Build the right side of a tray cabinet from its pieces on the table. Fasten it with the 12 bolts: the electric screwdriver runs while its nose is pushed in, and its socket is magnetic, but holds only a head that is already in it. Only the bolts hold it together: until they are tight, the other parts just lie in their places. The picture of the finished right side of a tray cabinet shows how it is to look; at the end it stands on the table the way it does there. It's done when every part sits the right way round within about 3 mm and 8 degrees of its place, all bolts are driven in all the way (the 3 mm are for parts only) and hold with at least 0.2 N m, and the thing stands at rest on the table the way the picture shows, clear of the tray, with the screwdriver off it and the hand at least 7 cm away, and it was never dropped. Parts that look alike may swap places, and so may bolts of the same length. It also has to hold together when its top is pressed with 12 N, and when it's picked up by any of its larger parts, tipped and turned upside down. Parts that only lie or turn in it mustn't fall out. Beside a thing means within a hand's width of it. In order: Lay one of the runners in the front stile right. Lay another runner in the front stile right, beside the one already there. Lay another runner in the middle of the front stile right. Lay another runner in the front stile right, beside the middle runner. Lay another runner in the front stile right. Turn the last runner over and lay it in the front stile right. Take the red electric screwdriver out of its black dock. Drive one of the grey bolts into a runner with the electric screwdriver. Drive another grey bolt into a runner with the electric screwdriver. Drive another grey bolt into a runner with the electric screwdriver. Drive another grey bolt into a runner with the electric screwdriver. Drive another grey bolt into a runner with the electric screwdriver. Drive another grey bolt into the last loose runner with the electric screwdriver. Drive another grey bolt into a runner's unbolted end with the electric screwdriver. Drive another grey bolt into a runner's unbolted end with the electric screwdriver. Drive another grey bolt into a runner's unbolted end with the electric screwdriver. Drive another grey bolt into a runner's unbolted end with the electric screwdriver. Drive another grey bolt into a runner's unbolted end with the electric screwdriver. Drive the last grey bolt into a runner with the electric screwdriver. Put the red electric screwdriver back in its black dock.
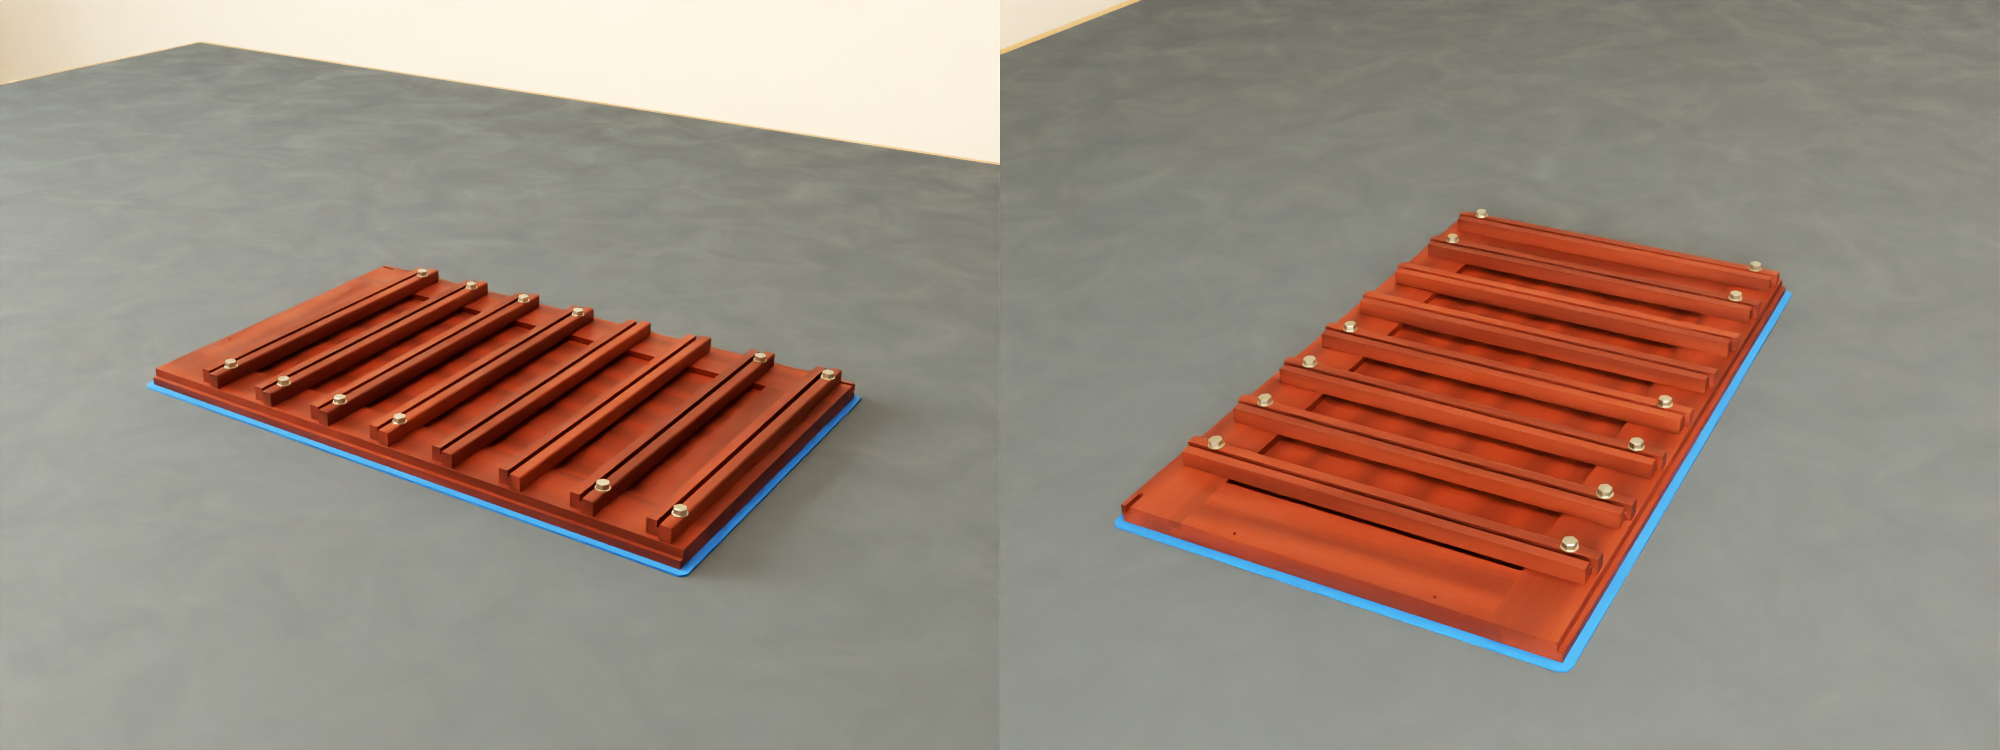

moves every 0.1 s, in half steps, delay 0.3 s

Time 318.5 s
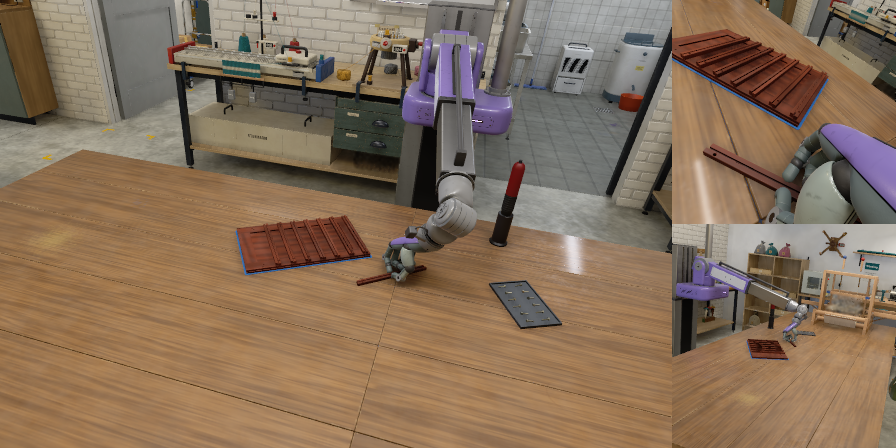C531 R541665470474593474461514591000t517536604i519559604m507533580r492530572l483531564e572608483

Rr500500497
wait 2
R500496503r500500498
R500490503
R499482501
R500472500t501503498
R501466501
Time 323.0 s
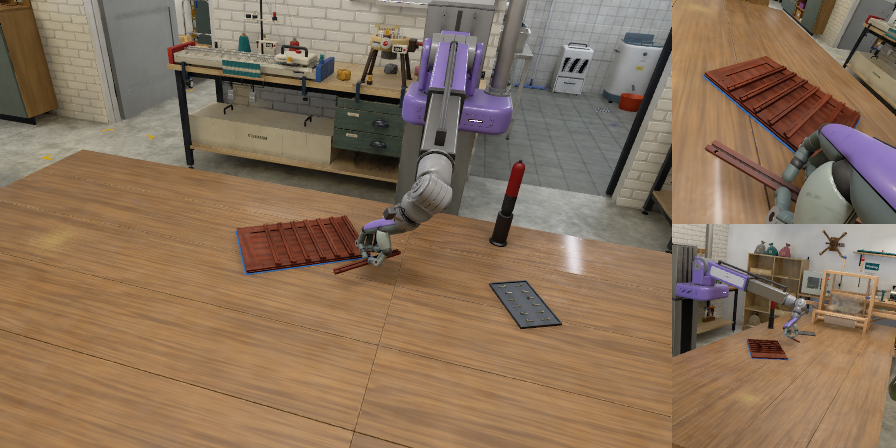C531 R521653468483593469439515578000t518537604i519558604m507533576r492529569l483531561e555597488

R408484505499462499500
R409486510499460499500
R412488510499460499500i501497499
R418490513499462499500
R423492516499462499500
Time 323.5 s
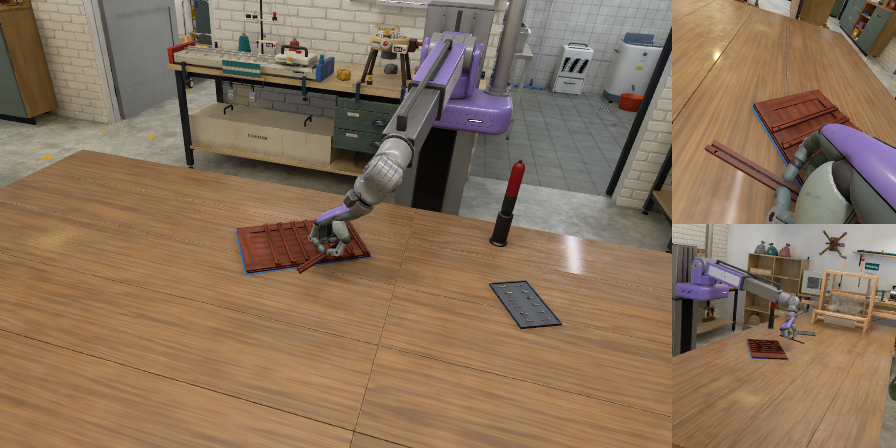C531 R500649467495593465419517556000t518537604i519558604m507533576r492529569l483531561e538594494

R426494521499460499500
R429496527499460499500
R434498530499462499500
R440500536499462499500
R446504539499462499500
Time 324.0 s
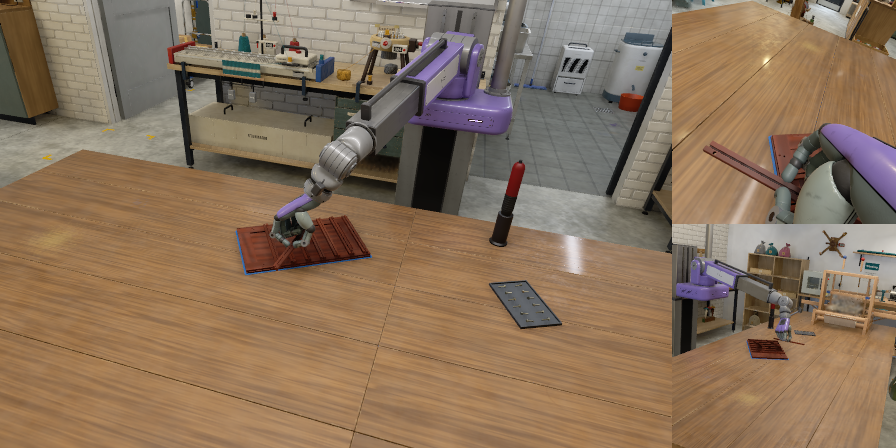C531 R479647472510593466405519523000t518537604i519558604m507533576r492529569l483531561e514592507

R450508543499462499500
R453512546501462499500
R455514552501462499500
R461516554501464499500
R468516550501468499500
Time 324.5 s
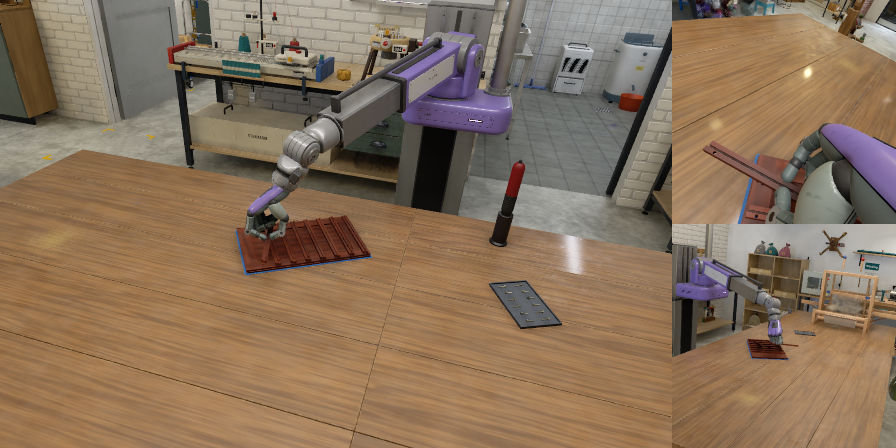C531 R466649481523593471403521491000t518537604i519558604m507533576r492529569l483531561e497593521

R478520541501476499500
R487522527500484500500
R494520514
R499516504
hold
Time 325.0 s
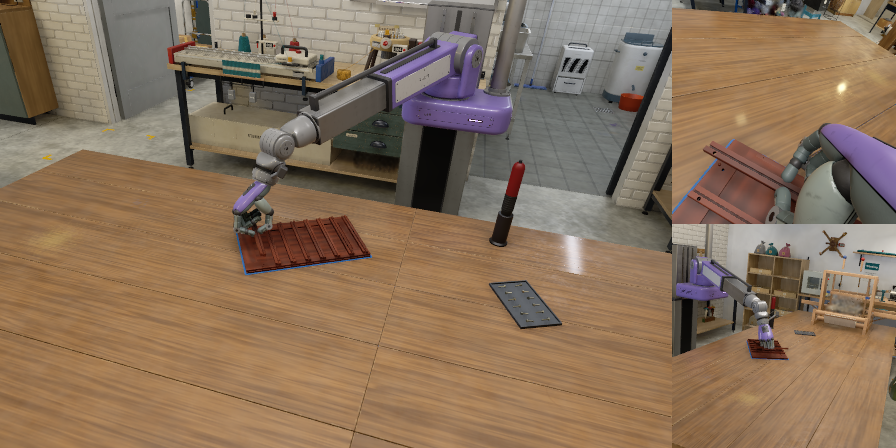C531 R459654492530593479408522468000t518537604i519558604m507533576r492529569l483531561e486597532

hold
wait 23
R501500501
R501504501
R503510500501502499500
R501516501503504500500
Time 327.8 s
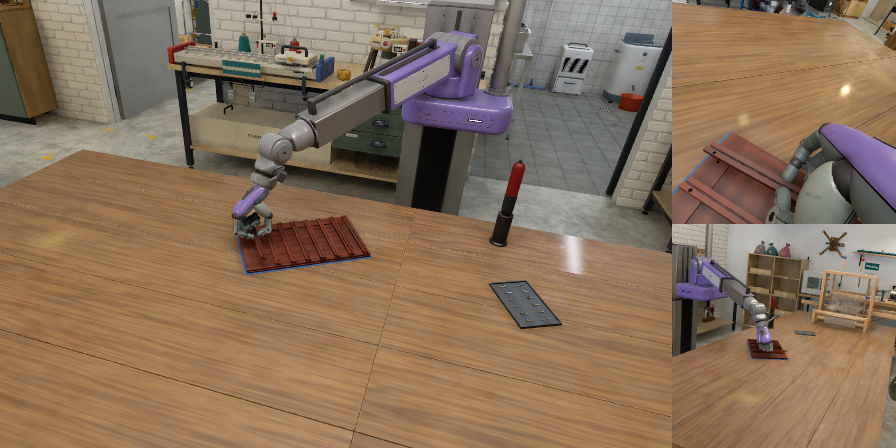C531 R458656492530593479408522467000t518537604i519558604m507533576r492529569l483531561e486599533

R501518501
R501514501
R501510501500502500500
R501506501
R500506500
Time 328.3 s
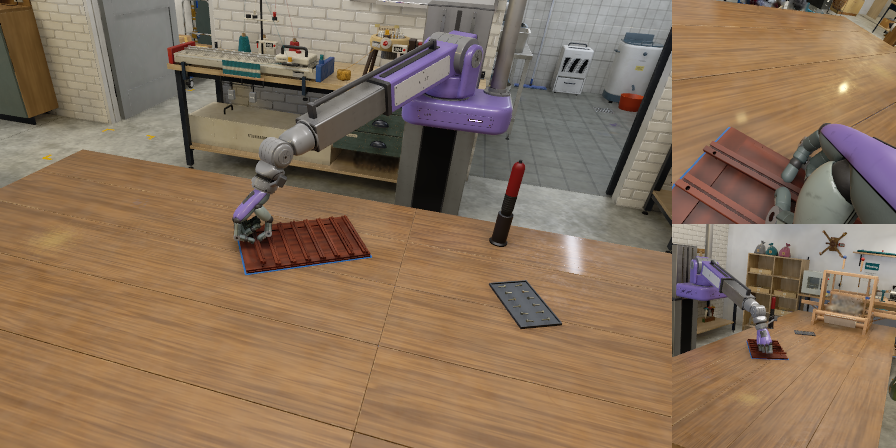C531 R459660493529593480408522469000t518537604i519558604m507533576r492529569l483531561e486602532

hold
R500502500
hold
hold
hold
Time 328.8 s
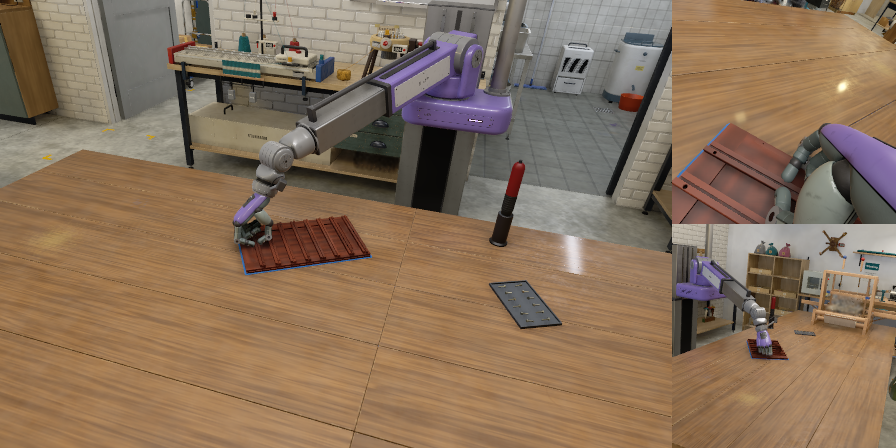C531 R459662492529593479407522470000t518537604i519558604m507533576r492529569l483531561e486603532

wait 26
R501498501
R501496501
hold
R501496501
R503496503
R503498503500502500500
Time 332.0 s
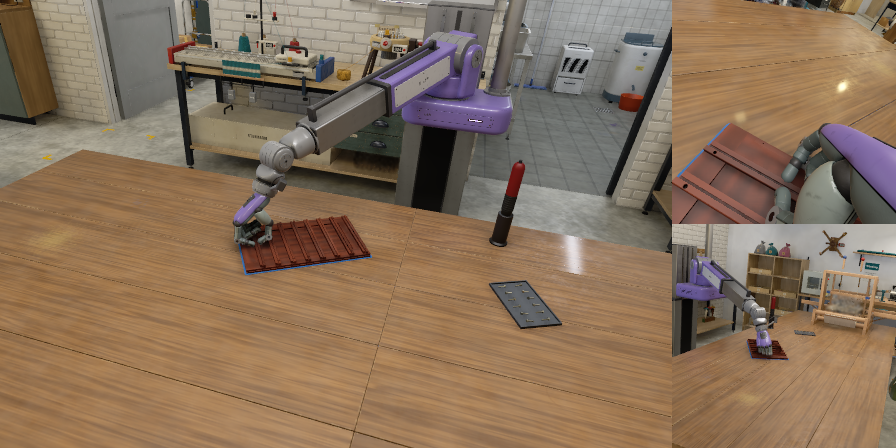C531 R459662492529593479407522470000t518536604i519558604m507533576r492529569l483531561e487603532

R501500501
R500502500
R501502501t501503498
R501502501
hold
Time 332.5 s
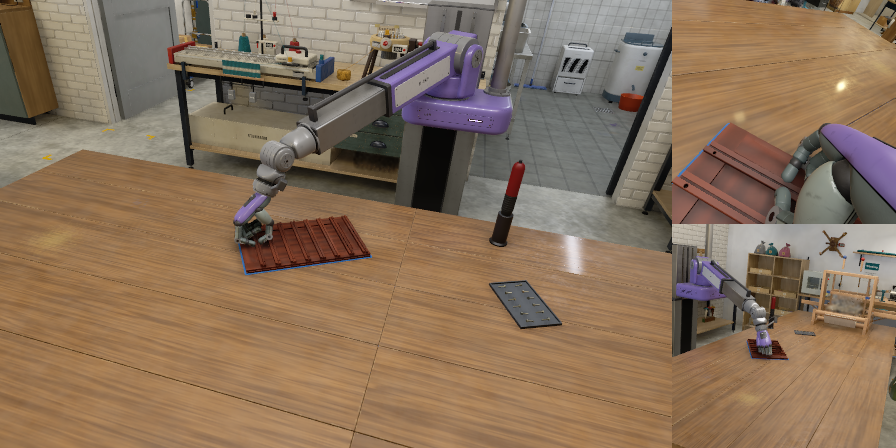C531 R459662493529593479407522471000t518536604i519558604m507533576r492529569l483531561e487603532

hold
hold
hold
hold
hold
Rt500503498
hold
hold
hold
hold
hold
Ri500497498
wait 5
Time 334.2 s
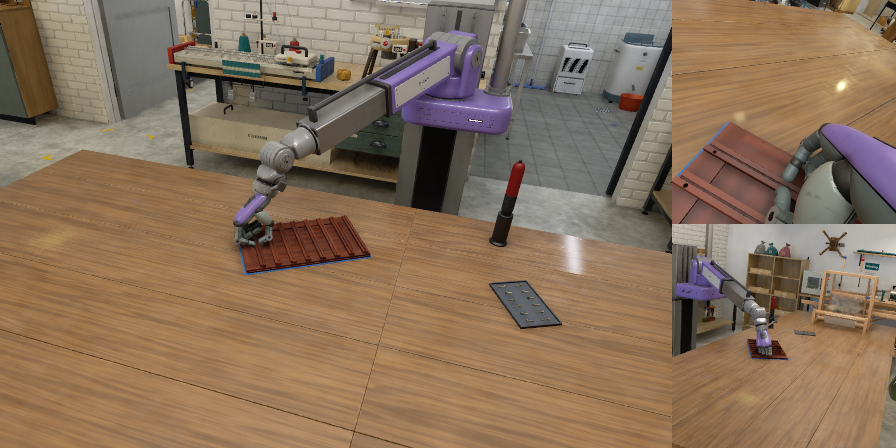C531 R459662493529593479407522470000t518537604i519558604m507533576r492529569l483531561e487604532

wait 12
Rt500502499i500498499
Rt500501500i500499500r500500499l501500500
Rt500499500i500501500r500500499l500500499
Rr499500500l500500501
Rt500498500i500501500r499500500l500500501
Rt500498500i500502500r500500501l500500501
Rt500496501i499504501r501500500
Rt500495500i499507501m500501503r500501503l500500502
Ri499507501l500500505
Ri499507502m500501503r499500505
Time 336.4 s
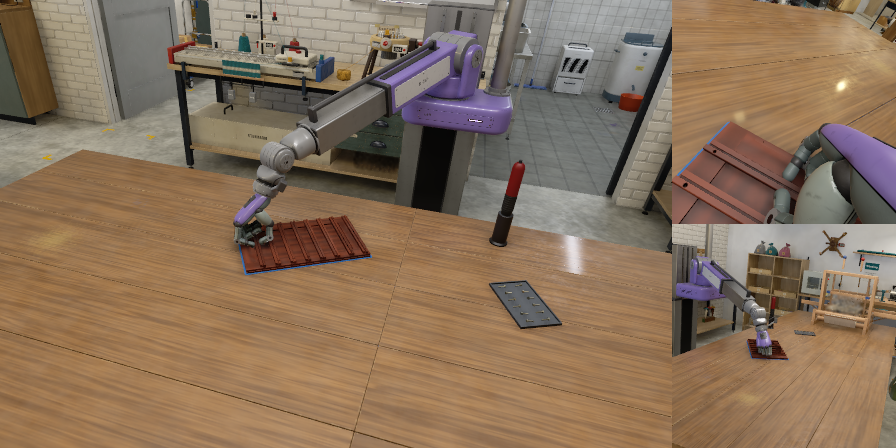C531 R459662493529593479407522471000t518534604i519560604m507533576r492529570l483531561e487604532

Ri499506502m500501503r500500505l500500505
Rm500501503r500501503l500500504
Ri498505502m500501503r500501502l500501502
Ri498505503m500501503r500501502l500501502
R500498500m500501503l500501502
R501492501m500501503
R501482501l500501502
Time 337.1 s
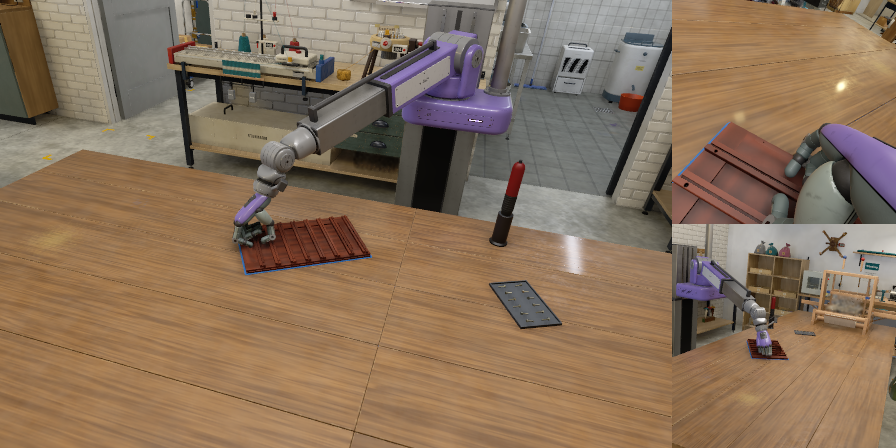C531 R459662493529593479407522470005t518530604i518565604m507535581r492531576l482531568e487604532

R501466501499500501500m499500502
R501452501496500501500i500498499
R500446503494500503500i501496498m500500502
R501454504494500503500
R500470503
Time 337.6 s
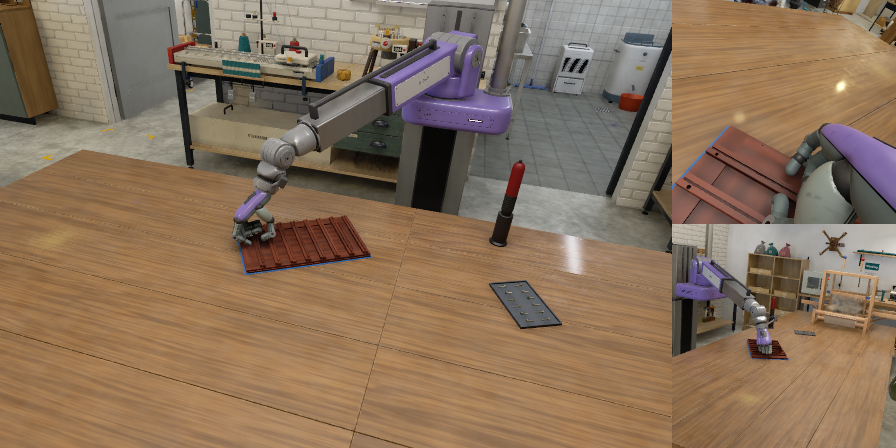C531 R459659493529594479407522471008t518530604i517570607m507536585r492531578l482532570e488601532

hold
Ri500499500
hold
hold
hold
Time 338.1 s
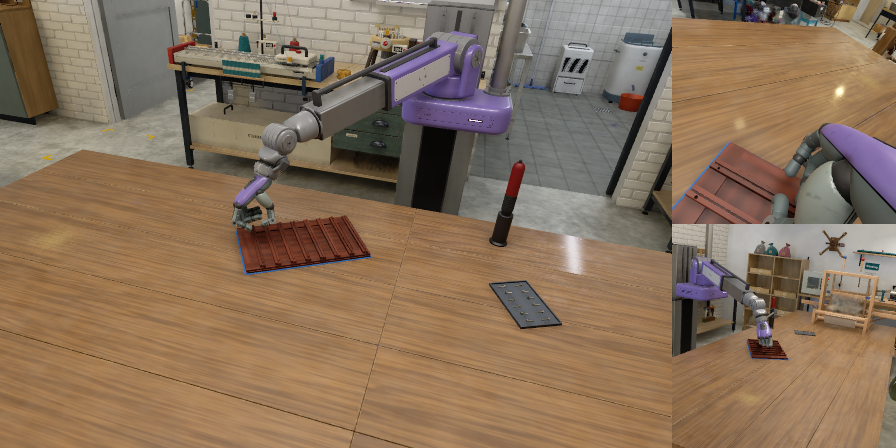C531 R459650493527593476407519470006t518530604i518566605m507536587r492531578l482532570e489594534

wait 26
R503498500
R514496492504498501500
R531492481508494503500
R559490463514490506500
R579490452518486507500
R592490445521484510500
R593488447521482510500
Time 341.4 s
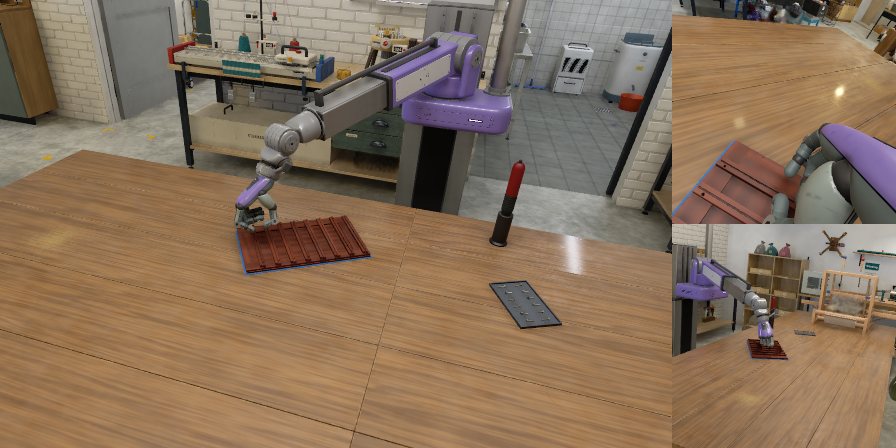C531 R463649490526594480407519468006t518530604i518566605m507536587r492531578l482532570e494592529

R594484448521482510500
R594480454521482510500
R598478455522482512500
R603474457522482512500
R605470459522482512500
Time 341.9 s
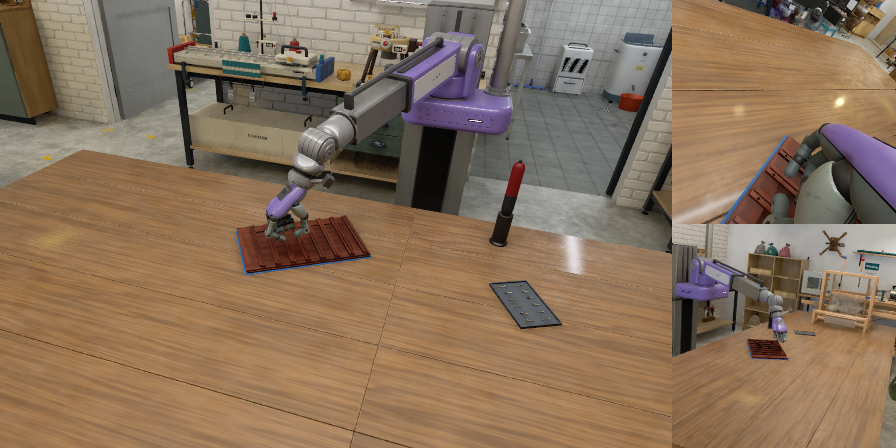C531 R483647479520598499410518460006t518530604i518566605m507536587r492531578l482532570e510589515

R601468466521482510500
R601470472521482513500
R601472475521482513500
R599472476521482513500
R597472473521482513500
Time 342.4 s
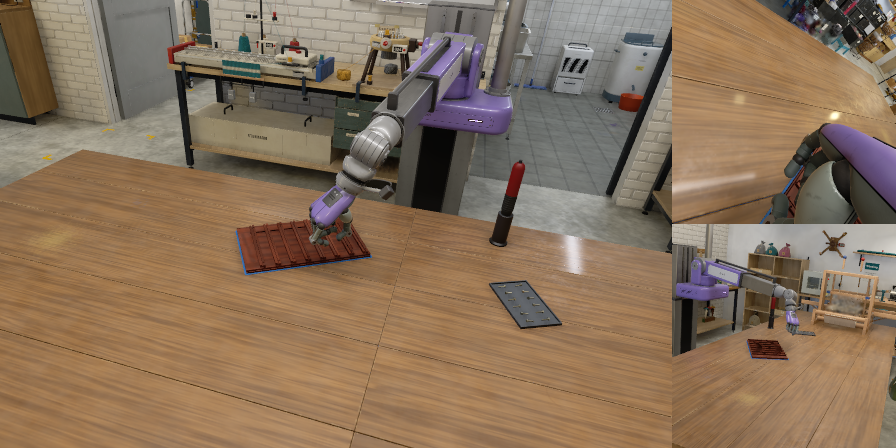C531 R507641469508598519415517450006t518530604i518566605m507536587r492531578l482532570e535583499

R602472474520482514500
R605474476518482516500
R609474481518482516500
R609474481518482516500
R611472485518484516500
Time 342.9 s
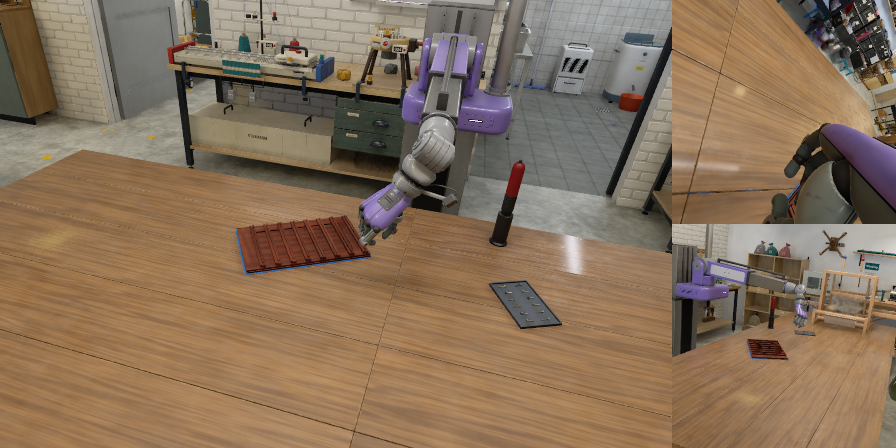C531 R532634463492593537422517440006t518530604i518566605m507536587r492531578l482532570e561579488

R612472489518484516500
R615474495518482516500
R615476498518482519500
R613480505517482517500
R614482512517484517500
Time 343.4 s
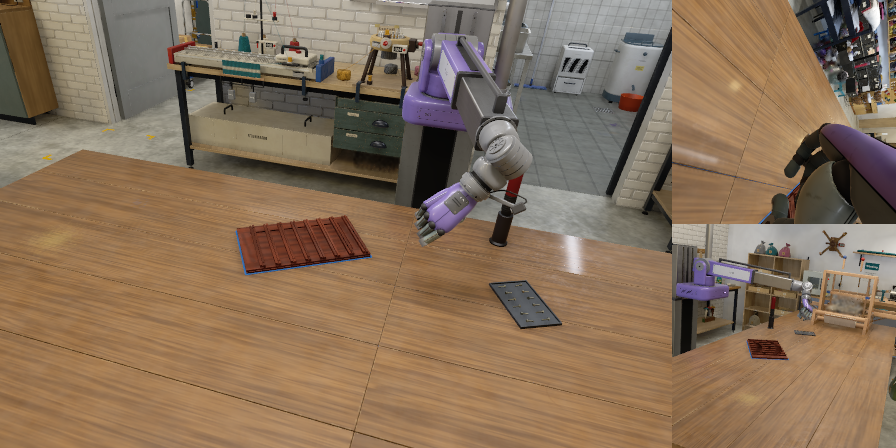C531 R561627458471583549430516431006t518530604i518566605m507536587r492531578l482532570e596577480

R610486519515484519500
R606486523515484519500
R600488526514484517500
R596490527514484517500
R594496534514484520500
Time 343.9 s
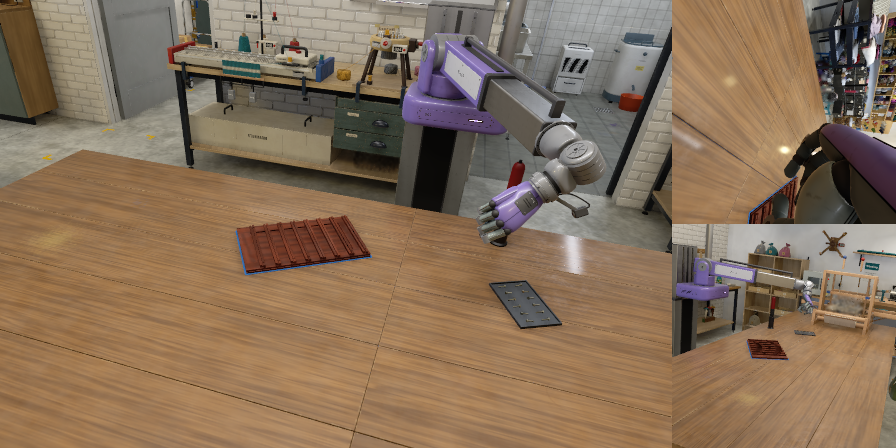C531 R586623460453570553437515424006t518530604i518566605m507536587r492531578l482532570e621578480

R594502543514484520500
R592504553512486519500
R591504560512486519500
R584506564511486520500
R581510567512484521500
